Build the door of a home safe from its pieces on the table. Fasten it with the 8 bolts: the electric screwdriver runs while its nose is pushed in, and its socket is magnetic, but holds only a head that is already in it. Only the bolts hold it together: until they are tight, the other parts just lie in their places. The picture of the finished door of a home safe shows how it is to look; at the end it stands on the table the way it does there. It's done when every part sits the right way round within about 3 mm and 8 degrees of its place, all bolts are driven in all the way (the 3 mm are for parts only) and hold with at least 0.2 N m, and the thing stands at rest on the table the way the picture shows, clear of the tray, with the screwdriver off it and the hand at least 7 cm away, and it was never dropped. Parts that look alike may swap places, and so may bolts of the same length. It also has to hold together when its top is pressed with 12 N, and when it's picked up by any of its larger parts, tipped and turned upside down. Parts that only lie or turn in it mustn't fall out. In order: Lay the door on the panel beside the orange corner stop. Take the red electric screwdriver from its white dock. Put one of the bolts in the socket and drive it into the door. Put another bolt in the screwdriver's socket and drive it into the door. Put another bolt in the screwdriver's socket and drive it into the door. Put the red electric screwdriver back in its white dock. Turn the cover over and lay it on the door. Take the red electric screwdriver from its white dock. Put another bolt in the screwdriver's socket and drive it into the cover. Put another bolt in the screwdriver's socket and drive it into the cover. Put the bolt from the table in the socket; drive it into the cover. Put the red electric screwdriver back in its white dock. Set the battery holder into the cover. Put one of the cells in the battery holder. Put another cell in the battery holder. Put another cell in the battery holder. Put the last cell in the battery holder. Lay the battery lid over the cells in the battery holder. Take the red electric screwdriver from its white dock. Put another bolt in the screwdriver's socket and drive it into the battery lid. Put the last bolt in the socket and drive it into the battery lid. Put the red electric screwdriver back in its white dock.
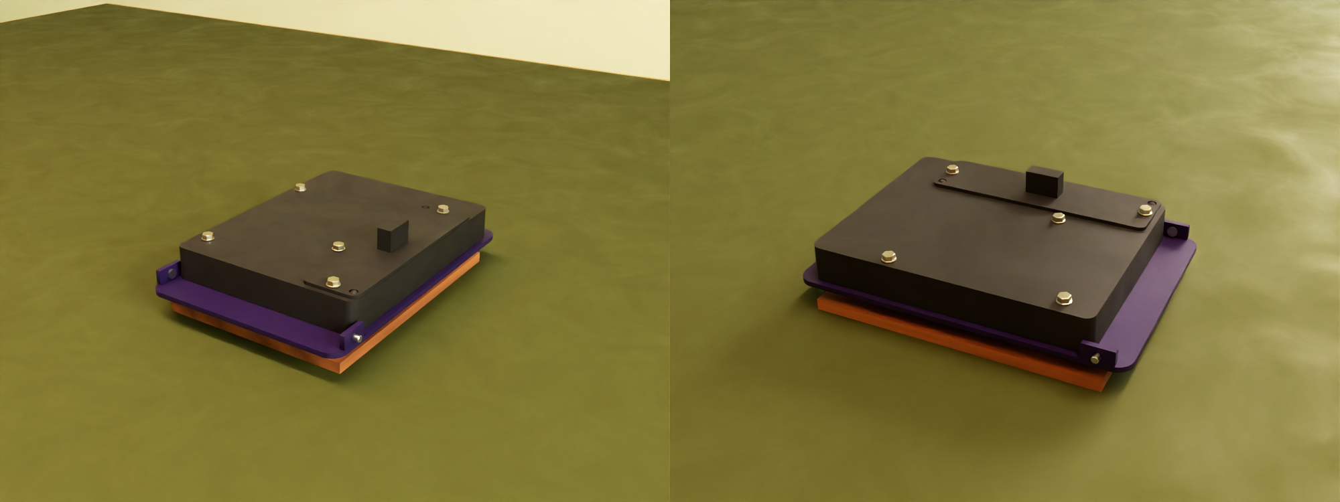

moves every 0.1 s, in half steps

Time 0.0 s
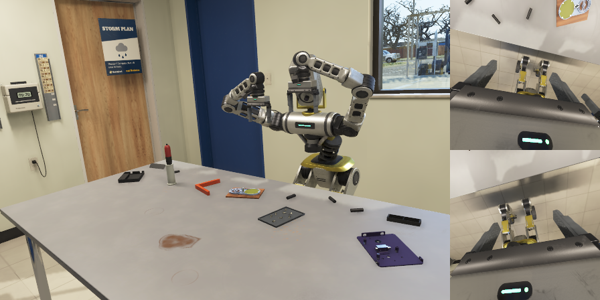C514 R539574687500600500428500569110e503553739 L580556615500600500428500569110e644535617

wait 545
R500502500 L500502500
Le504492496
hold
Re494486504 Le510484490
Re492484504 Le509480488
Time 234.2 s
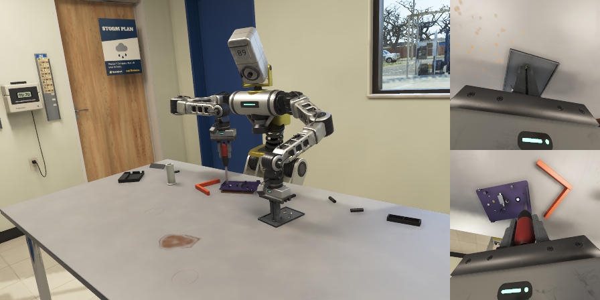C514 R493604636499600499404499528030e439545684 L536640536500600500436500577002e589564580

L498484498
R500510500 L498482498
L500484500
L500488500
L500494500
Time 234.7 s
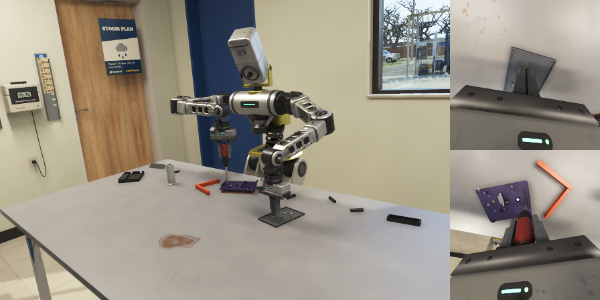C514 R493604636499600499404499528030e439545684 L536636536500600500436500577002e590563580

hold
hold
hold
R498510500
hold
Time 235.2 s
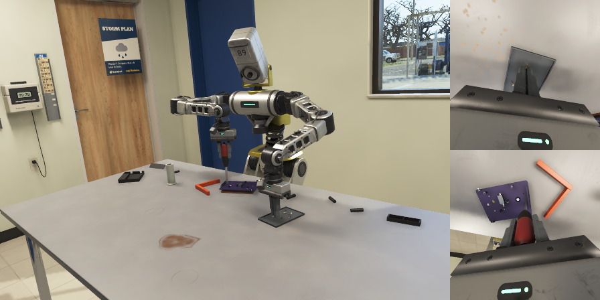C514 R493604636499600499404499528030e439545684 L536636536500600500436500577002e590563580

R500510500
hold
hold
hold
hold
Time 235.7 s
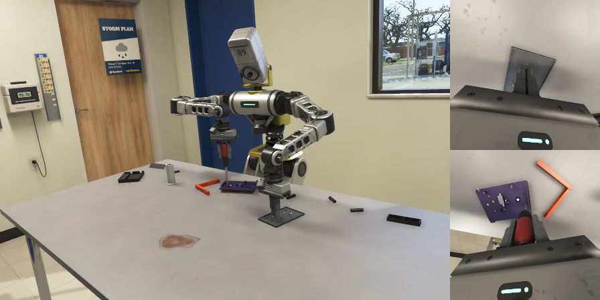C514 R493605636499600500404499528030e439545684 L536636536500600500436500577002e590563580

hold
R500510500
hold
hold
hold
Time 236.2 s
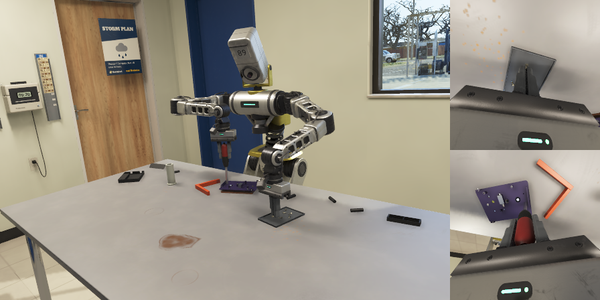C514 R493605636499600500404499528030e439545684 L536636536500600500436500577002e590563580

hold
hold
R498510500
hold
hold
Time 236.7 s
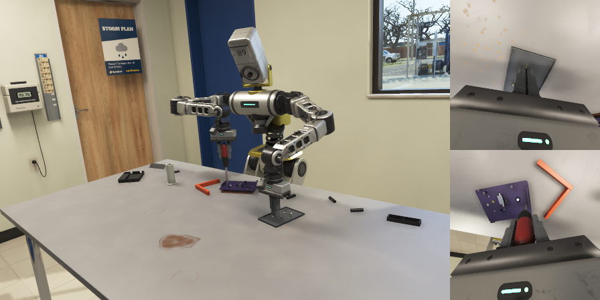C514 R493605636499600500404500528030e439546684 L536636536500600500436500577002e591563580

hold
hold
hold
hold
R500506500
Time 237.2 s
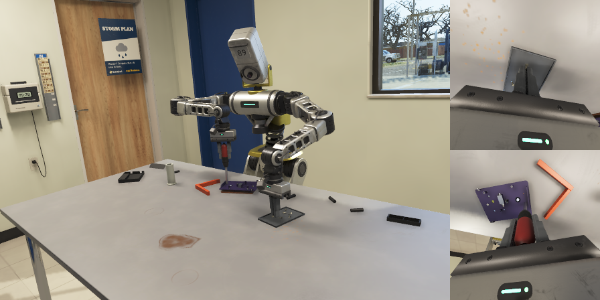C514 R493605636500600499404500527030e439546684 L536636536500600500436500577002e590563580

R500500500
R500496500500498500500
R500498500500494500500
R500498500500494500500
R500494500
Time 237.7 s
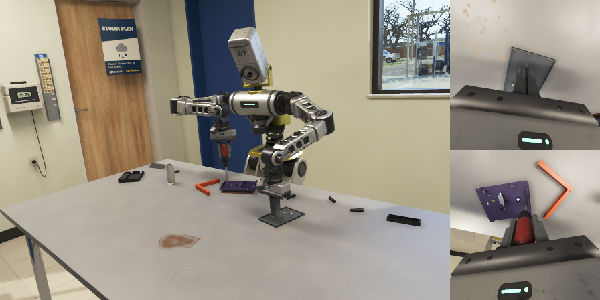C514 R493604636499600500403500525030e439545684 L536636536500600500436500577002e591563580

R500490500
R500488500
R500490500
hold
hold
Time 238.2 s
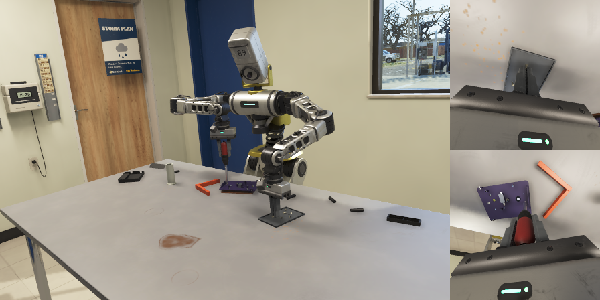C514 R493603636499600500403500525030e439544684 L536636536500600500436500577002e591563580

hold
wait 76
R500492500 L498496502500502500500
R500482500 L494490508500506502500
R494466492498500496500 L483482521504514508500
R485454483496500492500 L472478535509524514500
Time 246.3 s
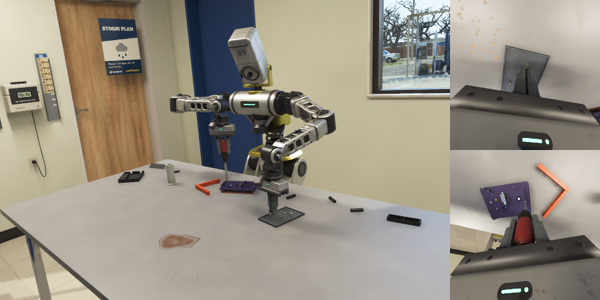C514 R492598635501600498403502525030e439543685 L533634539496600502442496581002e592562580

R472446467489500486500 L456478552511536520500
R460444452483502481500 L443478567511544526500e510496500
R447446438479502475500e480502533 L436478577511550529500
R439448431477502471500 L434476583512554533500
R440452427477504471500 L432476585510556538500
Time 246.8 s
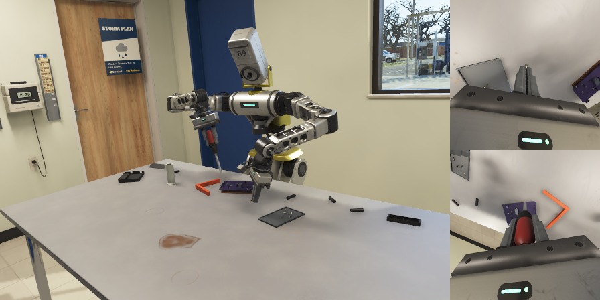C514 R479584620522596482407526524030e434543692 L517627558475595518485478596002e594562580

R445460429477504473500 L432478585508554540500
R459472442481502479500 L430476585504552542500
R474486461487502485500 L430474585502552544500
R489496473492500490500 L432474583500550544500e490516500
R493500478494500492500 L434476579498546546500
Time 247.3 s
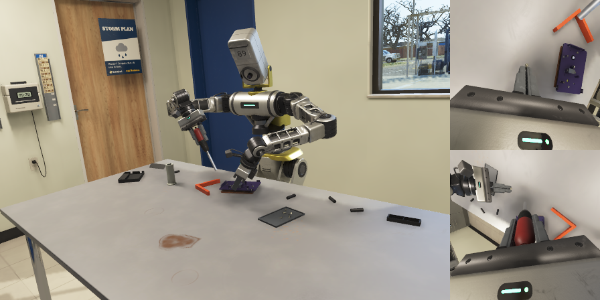C514 R471579608537588470412544520030e434548692 L499621581453580537540482590002e593566581

R497504484 L441478571496540544500
R501508488498502498500e502500496 L451480562496532538500
R504510492 L464484546495524528500
R504510494498500498500 L475490531497516520500
R504510496 L487496517499508512500
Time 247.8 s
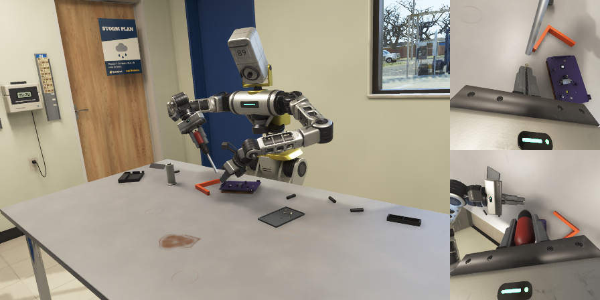C514 R471581605539587468414546520030e434549691 L488617593443567546562499578002e590571581

R504504498
R502502500
hold
hold
hold
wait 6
